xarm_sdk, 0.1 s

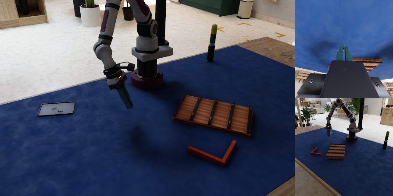R 252 -237 74, 31 26 -91, -59 80 3, 6. Camera 1036 -634 653, -72 45 -53, 52 85 1
arm.set_servo_cartesian([252.4, -236.7, 73.6, 178.1, 23.9, -144.3])
arm.set_gripper_position(65)

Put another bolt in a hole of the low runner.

arm.set_servo_cartesian([276.4, -208.8, 73.9, 178.1, 31.7, -129.3])
arm.set_gripper_position(0)
